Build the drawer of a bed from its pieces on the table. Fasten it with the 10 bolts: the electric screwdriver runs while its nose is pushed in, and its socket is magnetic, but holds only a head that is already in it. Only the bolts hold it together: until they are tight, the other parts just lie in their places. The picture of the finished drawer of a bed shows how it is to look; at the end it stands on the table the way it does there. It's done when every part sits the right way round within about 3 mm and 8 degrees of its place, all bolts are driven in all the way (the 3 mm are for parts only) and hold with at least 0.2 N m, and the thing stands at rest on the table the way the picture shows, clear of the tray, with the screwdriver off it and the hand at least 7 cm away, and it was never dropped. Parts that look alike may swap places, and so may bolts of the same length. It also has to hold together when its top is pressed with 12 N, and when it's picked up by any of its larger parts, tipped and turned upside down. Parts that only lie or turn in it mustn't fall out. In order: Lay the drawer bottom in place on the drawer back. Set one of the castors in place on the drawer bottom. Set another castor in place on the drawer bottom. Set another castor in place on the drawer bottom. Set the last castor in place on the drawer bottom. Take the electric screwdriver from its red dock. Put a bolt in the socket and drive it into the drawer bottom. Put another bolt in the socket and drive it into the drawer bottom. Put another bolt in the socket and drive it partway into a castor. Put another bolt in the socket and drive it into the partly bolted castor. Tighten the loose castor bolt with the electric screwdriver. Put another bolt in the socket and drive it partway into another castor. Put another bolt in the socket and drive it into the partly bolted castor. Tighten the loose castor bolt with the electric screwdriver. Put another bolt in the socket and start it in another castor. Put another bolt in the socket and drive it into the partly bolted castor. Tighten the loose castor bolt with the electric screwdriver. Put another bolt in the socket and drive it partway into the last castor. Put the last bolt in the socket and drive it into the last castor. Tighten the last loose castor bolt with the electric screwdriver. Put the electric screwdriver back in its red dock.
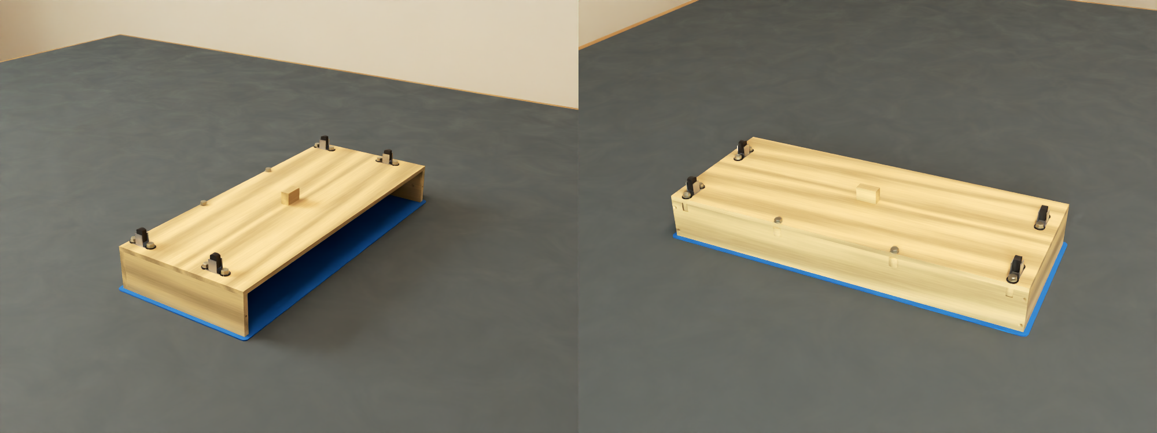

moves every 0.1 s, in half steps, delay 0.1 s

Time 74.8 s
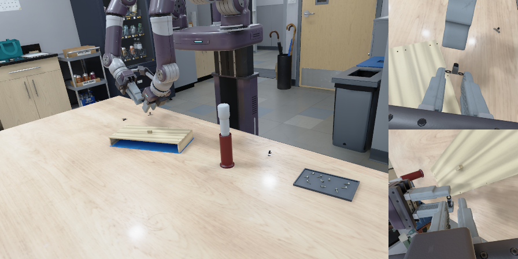C522 R437583539550566444456575550017e429482591 L444590534452569554575499567026e481481509

L495500511
hold
hold
hold
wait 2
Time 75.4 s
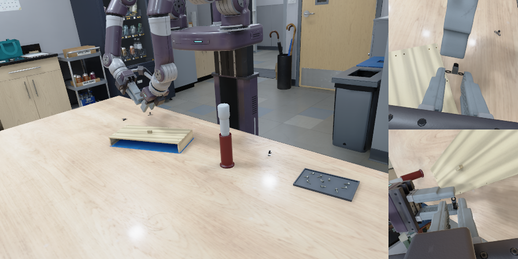C522 R437583539550566444456575550017e429482591 L443590536452569554574499567026e479482511

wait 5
R502500501
R503502499
R506504496500498500500
R507508494
R510510494
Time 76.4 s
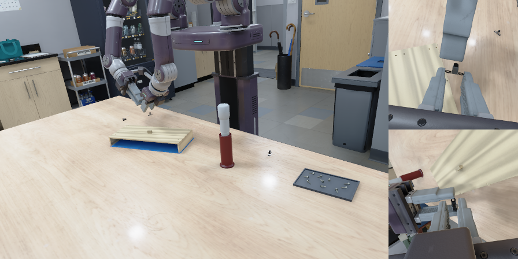C522 R437584538550566445456575549017e429483590 L443590536452569554574499567026e479482511

R511508492
R508506493
R504504495
R504502497
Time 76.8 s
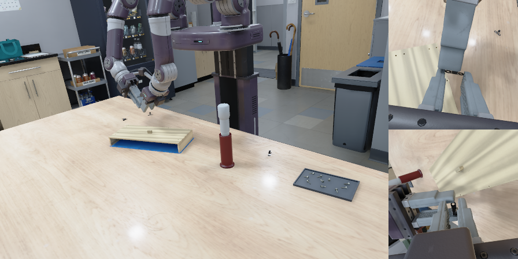C522 R439587536550566445456575549017e430485589 L443590536452569554574499567026e479482511

hold
hold
R502498501
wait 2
R502498501500500500494
hold
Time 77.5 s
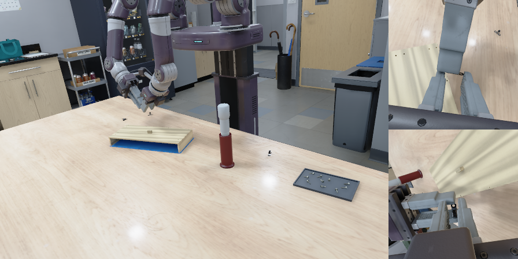C522 R439587536550566445456575549017e430485588 L443590536452569554574499567026e479482511

hold
R501498503499500502497
hold
R502500501500500500497
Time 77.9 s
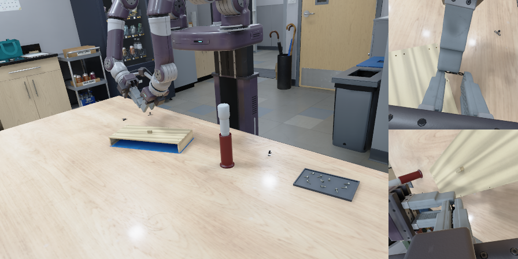C522 R439587536550566445455575549007e430485589 L443590536452569554574500567026e479482511

hold
R502498501
hold
hold
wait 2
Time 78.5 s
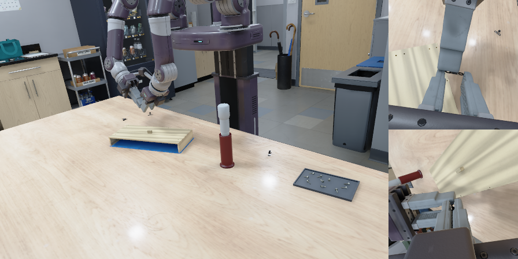C522 R439587536550566445455575549006e430485588 L443590536452569554574500567026e479482511

hold
hold
hold
L502498501500500500514
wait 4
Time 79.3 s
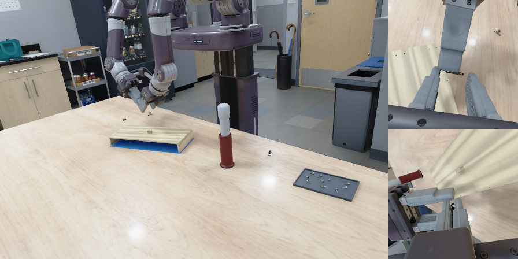C522 R439587536550566445455575549006e430485588 L443590536452569554574499567040e479482511

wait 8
R500496504 L503498499
R497492507 L506498496
R492492512501496503500 L513500491
R486496516506492507500 L519500483
R480504515515486516500 L529498472494508504500
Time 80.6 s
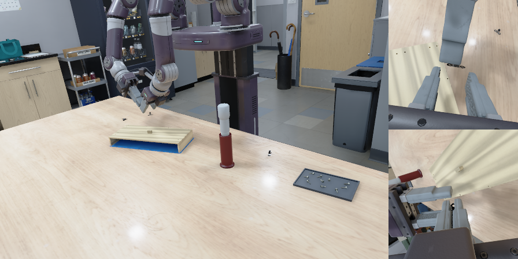C522 R438586537550567445454574549006e430484589 L444590535452569554574500567040e480482510

R475516510522480528500 L538494458488516506500
R473524510529476538500 L544494448481526507500
R474524508533474542500 L545494446474538508500
R472524507535474548500 L544494448468544507500
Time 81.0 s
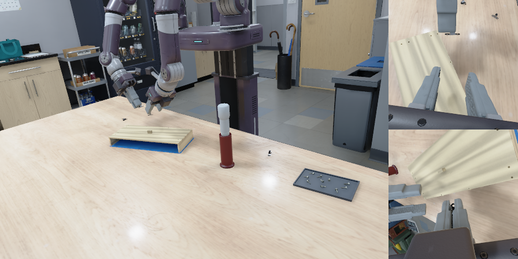C522 R433589540543583463435556551006e431481586 L452590526455572553581508558040e486480504

R471526506533474551500 L545496452463548503500
R468530503528476549500 L543496456463550498500
R466538502522478542500 L539496454462550495500
R469542501515484529500 L538498452461550495500
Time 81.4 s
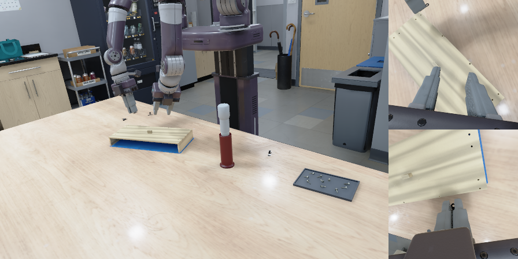C522 R426596541515599492413517545006e437478575 L461589515471583547595521522040e491474502

R474538499509490518500 L538496452463550494500
R482530500 L539494450464552492500
R490520502 L542492449465552490500
R495510502 L544492445466554493500
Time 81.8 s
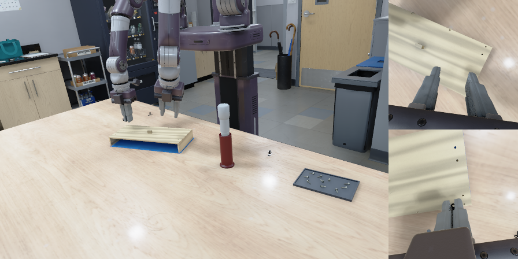C522 R420604541501600500408501538006e438486570 L470588503488595530596518480040e491468504

L545492442468558494500
L542492445471554495500
L536494451477546498500
L529494463482534500500
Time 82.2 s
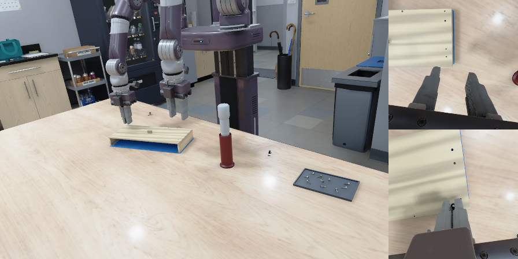C522 R420606541501600500408500539006e437487570 L479587491500600509580506440040e494464504

L518494475488522501500
L510496489493514501500
hold
hold
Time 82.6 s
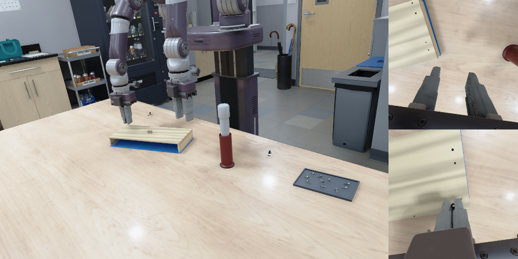C522 R420606541501600500408500539006e438487570 L484586484500600500567501426040e497463503

hold
hold
L502498501
hold
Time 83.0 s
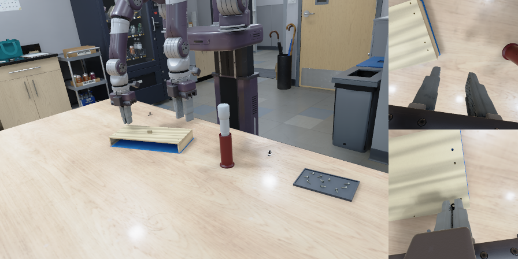C522 R420606541501600500408500539006e438487570 L484586484500600500567500426040e497463503

hold
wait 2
R498500504
R493504506
R491506505
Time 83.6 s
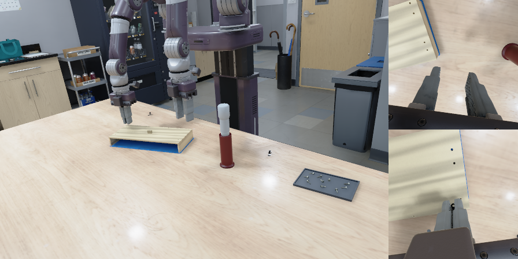C522 R419606541501600500408500539006e437487570 L484586484500600500567500426040e497463503

R491506505
R491504505
R491504505
R493504506
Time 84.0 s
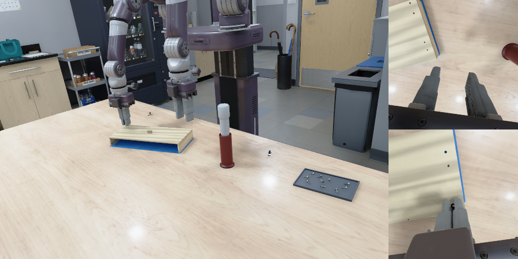C522 R417608542501600500408500539006e436489571 L484586484500600500567500426040e497463503

R496504505
R497502501
R498502499
R500504500
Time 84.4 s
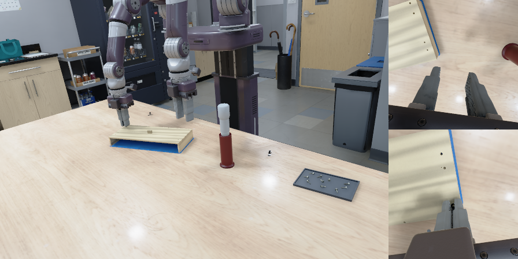C522 R416609542501600500408500539006e435490571 L484586484500600500567500426040e497463503

hold
R501498503
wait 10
R502498501
R504498500
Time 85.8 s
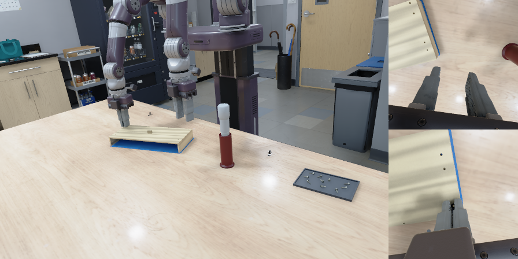C522 R416609542501600500408500539006e435491571 L484586484500600500567500426040e497463503

hold
R500498500
hold
hold
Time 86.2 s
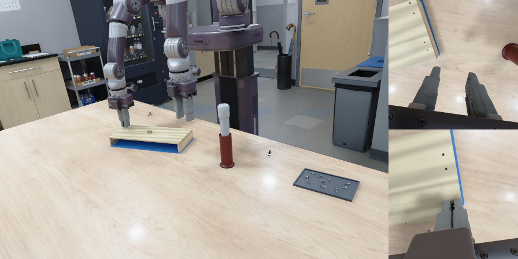C522 R416609541500600500408500539006e435491571 L484586484500600500567500426040e497463503

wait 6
R501500503
hold
R503500504
hold
hold
hold
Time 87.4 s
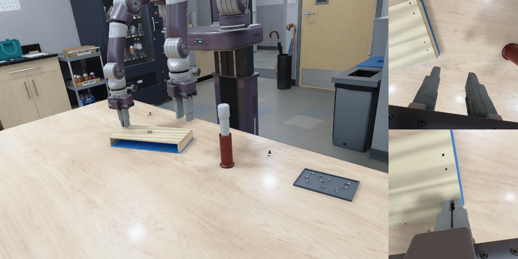C522 R417609541500600500408500539006e435491571 L484586484500600500567500426040e497463503

hold
hold
hold
hold
R501500503500500500508
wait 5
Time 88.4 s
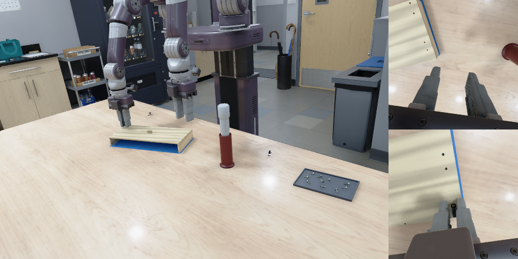C522 R417609542500600500408500539014e435491571 L484586484500600500567500426040e497463503

hold
R501498503
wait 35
R501494503 L507498503500498500500
R499488502 L520500505500494500500
R499480502 L535504505501486498500
R499468502 L549508510503478499500
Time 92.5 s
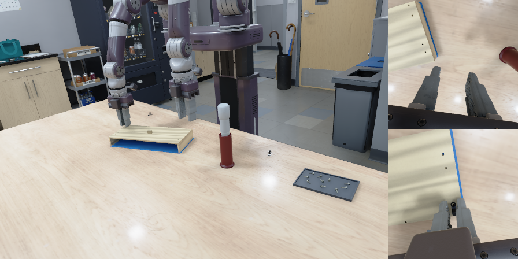C522 R416608542500600500408500539014e435490571 L487587485500600500569500428040e498463502

R500462500 L568514515504472497500
R498462499 L587518517504464497500
R497466501 L597520515505460498496
R498474499 L595516505505462498500
